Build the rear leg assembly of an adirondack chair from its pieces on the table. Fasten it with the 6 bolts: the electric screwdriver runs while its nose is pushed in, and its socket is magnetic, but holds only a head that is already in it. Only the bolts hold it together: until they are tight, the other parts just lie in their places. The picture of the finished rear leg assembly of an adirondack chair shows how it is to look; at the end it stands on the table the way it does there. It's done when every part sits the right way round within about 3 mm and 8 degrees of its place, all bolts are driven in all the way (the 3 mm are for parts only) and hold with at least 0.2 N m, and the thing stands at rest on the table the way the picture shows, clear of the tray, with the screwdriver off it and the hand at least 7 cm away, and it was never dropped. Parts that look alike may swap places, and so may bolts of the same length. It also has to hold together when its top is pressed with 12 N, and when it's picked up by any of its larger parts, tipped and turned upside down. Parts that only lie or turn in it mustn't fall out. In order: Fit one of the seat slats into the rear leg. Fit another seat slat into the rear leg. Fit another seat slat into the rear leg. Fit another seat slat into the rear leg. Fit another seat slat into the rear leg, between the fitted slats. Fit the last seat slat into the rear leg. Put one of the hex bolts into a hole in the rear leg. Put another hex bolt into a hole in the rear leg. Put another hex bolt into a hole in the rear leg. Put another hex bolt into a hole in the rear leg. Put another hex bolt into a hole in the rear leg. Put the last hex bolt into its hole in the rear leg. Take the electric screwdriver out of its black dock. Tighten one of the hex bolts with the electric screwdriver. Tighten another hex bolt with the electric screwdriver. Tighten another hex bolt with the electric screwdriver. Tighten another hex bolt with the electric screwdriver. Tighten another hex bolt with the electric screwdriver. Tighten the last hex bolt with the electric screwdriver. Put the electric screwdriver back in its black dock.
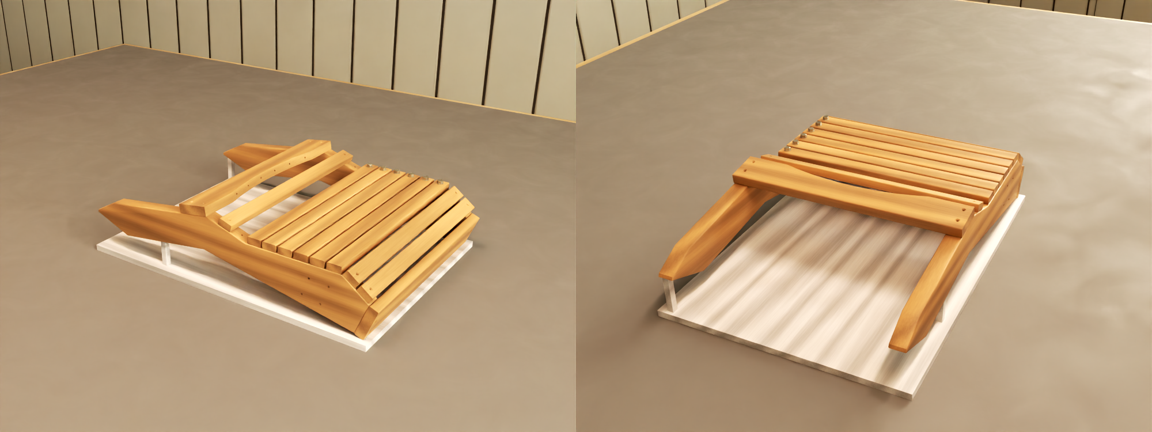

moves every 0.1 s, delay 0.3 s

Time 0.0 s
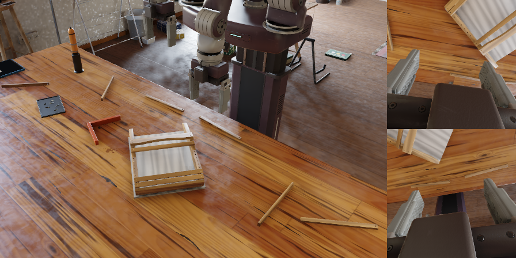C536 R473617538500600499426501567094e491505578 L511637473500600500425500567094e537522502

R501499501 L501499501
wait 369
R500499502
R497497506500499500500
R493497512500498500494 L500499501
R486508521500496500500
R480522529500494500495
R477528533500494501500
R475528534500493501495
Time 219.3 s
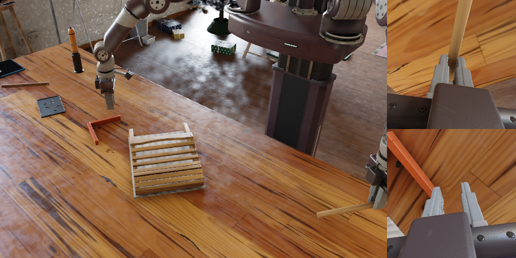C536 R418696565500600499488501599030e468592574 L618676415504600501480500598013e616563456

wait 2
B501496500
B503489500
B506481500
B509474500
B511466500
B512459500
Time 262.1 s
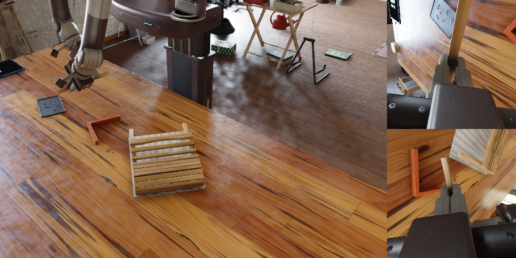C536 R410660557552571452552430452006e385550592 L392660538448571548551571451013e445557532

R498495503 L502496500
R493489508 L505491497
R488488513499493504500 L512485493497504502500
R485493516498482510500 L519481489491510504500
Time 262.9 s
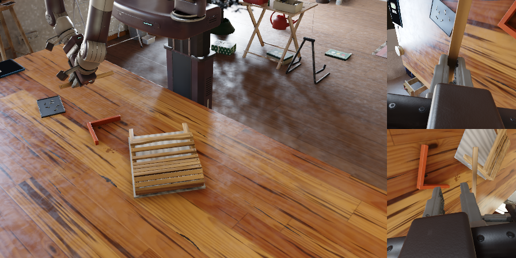C536 R403656563553576462569436468028e382545596 L399653533450573546540567437013e450550531

R490510511490458513500 L535510480477530509500
R490509511488459512500 L535510483478530508500
R491508511486459510500 L535509484479531508500
R491507510484459509500 L534509485480532507500
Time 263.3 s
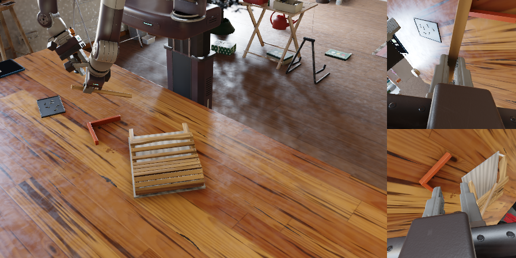C536 R399661568551584484585453523028e383546594 L413657525456580540499544410013e458549528

R491507509483460509500 L534508485480532507500
R490507509483460509500 L534509484481533506500
R491507510484460508500 L534509483482534505500
R490507510485460508500 L533511483482533505500
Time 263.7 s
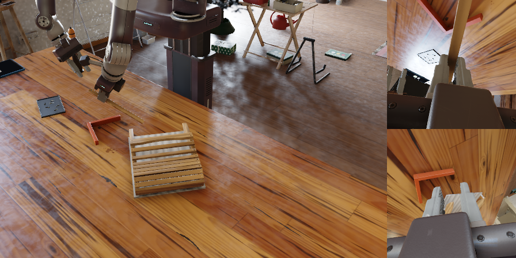C536 R394664572545589493559476577028e383547594 L427661518463587534454514412013e465549526

R490507509486459507500 L533511482483534504500
R491507509487459506500 L534510482483534503500
R490507509488459506500 L534509482484535503500
R490507509488458506500 L534509482485535502500
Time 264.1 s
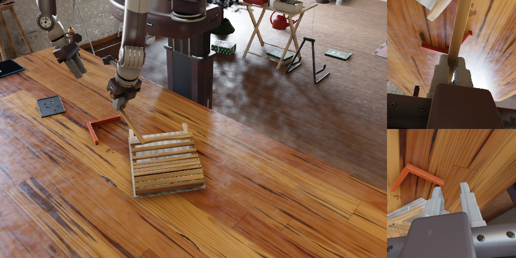C536 R390668576537593498497503600028e383549595 L443666509472592526414488451013e471550523

R490507509489457505500 L535510482486536501500
R490507510491457504500e498504497 L534509482486536501500
R490507510492457504500 L533508482487536500500
R490508509493457503500 L532508481488537499500
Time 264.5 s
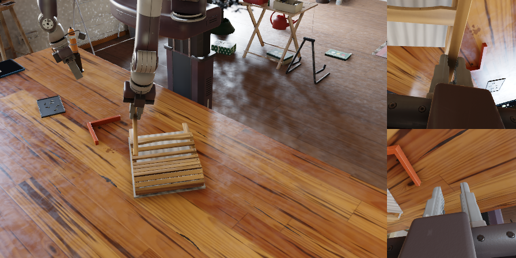C536 R386671579530595502445516582028e383550595 L456669502478596520402479497013e478552521

R491508509494457502500 L532509481489537498500
R490508509495457502500 L532510482490537498500
R489508510495456502500 L533510482490536497500
R489509511494456502500 L535509482491536496500
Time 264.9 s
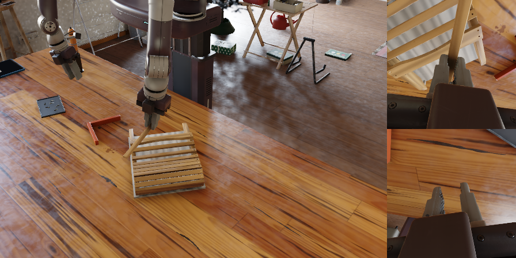C536 R381675583522597508406519530028e382552594 L469673494487598512415482550013e484555519

R487510512493458503500 L534509483492535496500
R485512511491461505500 L531511484493532495500
R485513511490466506500 L524515489495526495500
R485513510491472506500 L516520493497518495500
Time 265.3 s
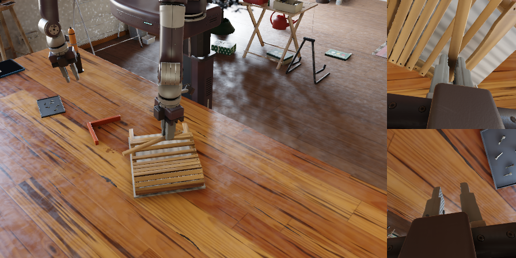C536 R376679587513599511407516465028e381555595 L483677485495600505452493588013e490559517

R488512508493481506500 L509520497498511496500
R493512506495490504500 L503516499499505497500
R497509504498496502500 L500509500
hold
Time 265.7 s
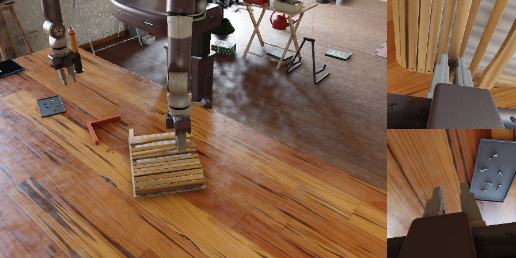C536 R370685591501600501430502429028e378559598 L491685482502600501479499598013e492567514

hold
hold
R501500501
hold
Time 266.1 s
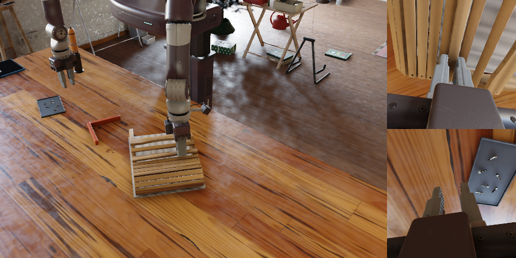C536 R369687591500600500432500426028e377561599 L491688481503600501480500598013e491569514

hold
hold
hold
hold
hold
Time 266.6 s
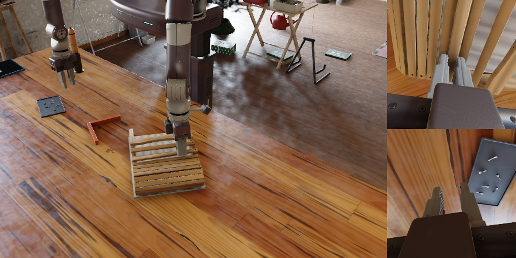C536 R369687591500600500432500427028e377561599 L491688481503600501480500598013e491569514

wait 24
L500499501500500499500
L500501502500500498500
L499503502500500498500
L500503502
L501502501
R500499501 L501502501
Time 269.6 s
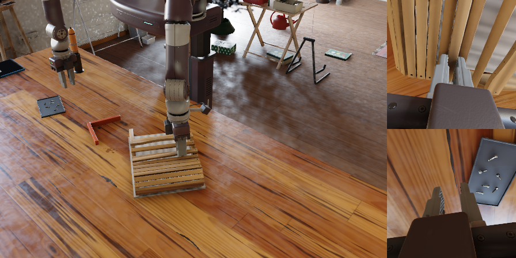C536 R369687591500600500432500427028e377561599 L491689482505600501480500598013e490570514

L501502501
L501502501
hold
hold
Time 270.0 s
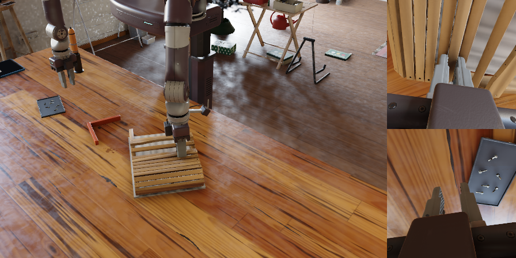C536 R369687591500600500432500427028e377561599 L491690482505600501480500598013e491571513

hold
hold
L501499501500500499514
L501499501500500499504
hold
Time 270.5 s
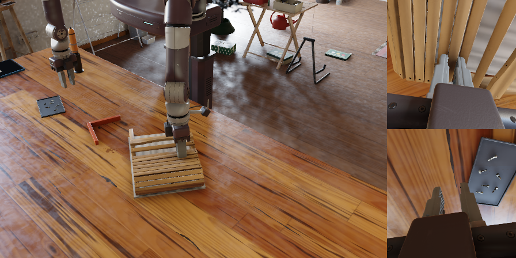C536 R369687591500600500432500427028e377561599 L491690482505600501480500598013e491571513

hold
hold
hold
hold
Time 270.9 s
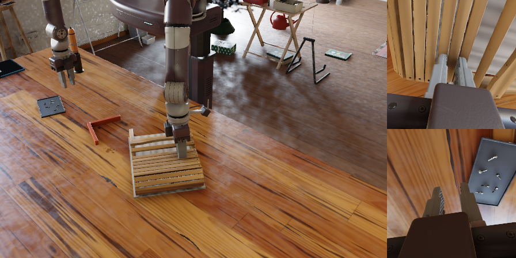C536 R369687591500600500432500427028e377561599 L491690482505600501480500598017e491571513

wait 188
R499497501500502499500 L499495502500500501500
R497492500501505498500 L496486503499500502500
R494492500504513496500 L490478508499500503500
R490499501507523494500 L480475517499500504500
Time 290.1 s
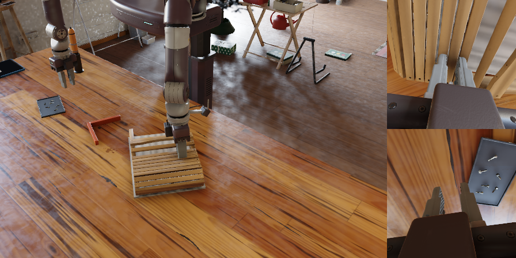C536 R369687591500600500431500427028e377561599 L491690482505600501480500598017e491571514

R488506502509532494500 L470477526500500503500
R487508501508538497500 L463484534
R488507500507542500500 L460489537e473485521
R490506501505543503500 L461490538
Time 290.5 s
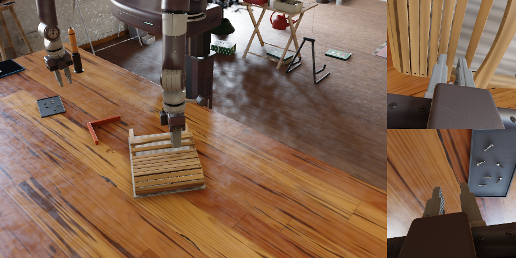C536 R366686591509599507413511453028e374562599 L483681488501600499480501598017e487560518

R490505501505543505500 L462489538
R490505500504543505500 L461487536
R490505499504543505500 L461488534
R490505499504543506500 L463489533
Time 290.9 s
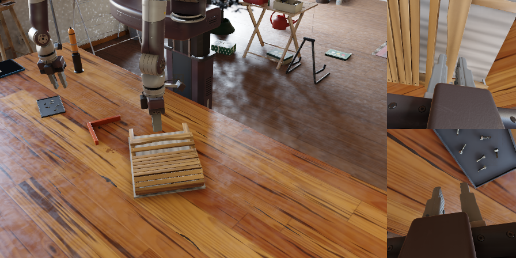C536 R360690591512599509403510523028e371566599 L464675506501600499480501598017e475553527

R490505498503543506500 L470493528
R491505498503543505500 L478501521
R491505498503543505500 L487506513
R490505498503543505500 L495506506
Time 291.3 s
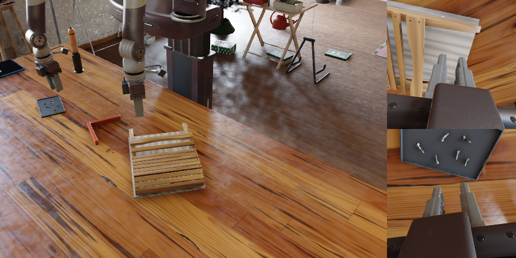C536 R356692590510599508430502572028e369569600 L451672517501600499480501598017e464549537

R490504498502543505500 L499504502
R490504499501544505500 L500502501500500501500
R491504499501543505503
R491504499501543505500
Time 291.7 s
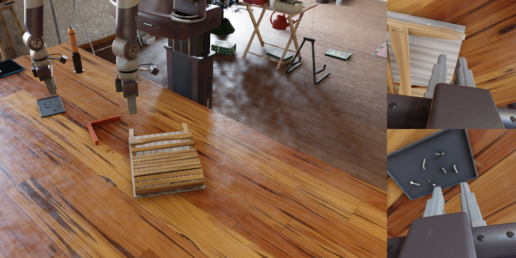C536 R351695589508600505495495600028e367572601 L448674520501600500480500598017e461551538

R490504498501544504490
R490504499500544504500
R491505499500543504494
R491504499499541504500
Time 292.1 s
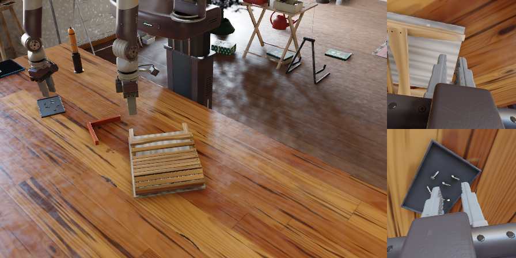C536 R347697588505600503550495586021e366575602 L448674520500600500480500598017e461551538

R491504499499536504496
R493505500499530503500
R495507500499522502500
R498509501499513501500
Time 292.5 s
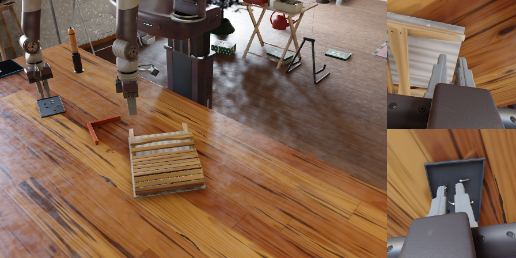C536 R343699588501600501591499542011e365577603 L447674520500600500480500598017e461551538

R500509502
R500504501500501501500
hold
R501499500500500500500
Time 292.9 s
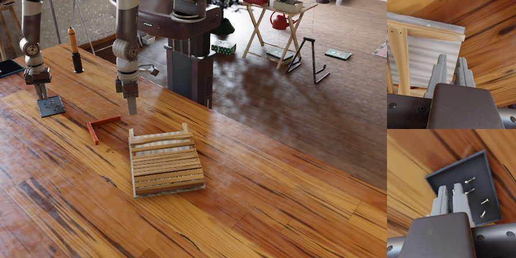C536 R341703588500600500598500521011e364581603 L447674520500600500480500598017e461551538

hold
hold
hold
hold
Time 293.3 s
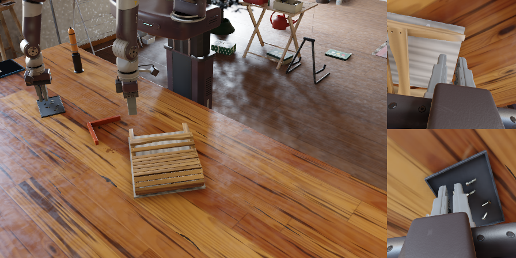C536 R341703588500600500598500521011e364582603 L447674520500600500480500598017e461551538

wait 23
R502503500500499500500
R503507500500498500500
R502508500500498500500
R501506500
hold
R501500500500500501490
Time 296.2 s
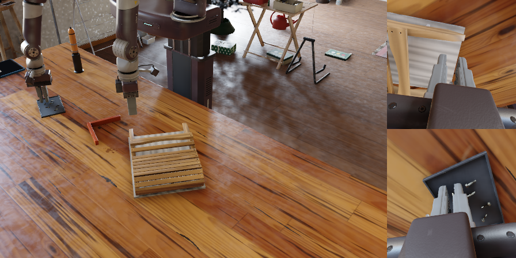C536 R342705588500600500597500523011e364584603 L447674520500600500480500598017e461551538

hold
hold
hold
hold
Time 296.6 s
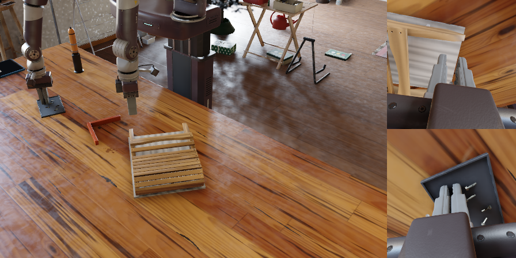C536 R342706588499600500597501523002e365585603 L448674520500600500480500598017e461551538

hold
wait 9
R503494498499499499500 L498494501501500499500
R507486493498498498500 L494488503502502498500
R516480482494494494500 L483487505505506497500
